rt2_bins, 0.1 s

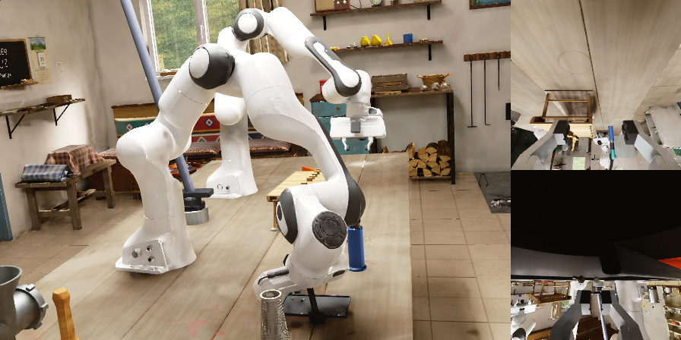R 454 -598 30, -41 58 -70, -81 -58 0, 11. L 531 337 164, -5 -42 -91, 99 -11 0, 60. Camera 720 -1784 579, -26 94 -22, 97 24 -9

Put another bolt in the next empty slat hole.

0 128 128 127 128 128 128 219 128 128 128 128 128 128 63
